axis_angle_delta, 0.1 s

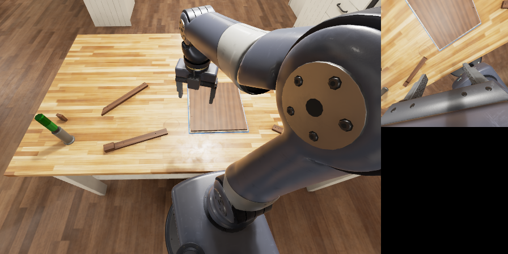R 371 40 1043, -1 0 -100, -45 -89 0, 90. Base. Camera 6 139 1480, 50 -11 -86, -22 -98 0

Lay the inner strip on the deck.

position: 0.6 4.5 -2.2; rotation: 0.05 -0.01 -1.00 9.0; gripper: 8.7
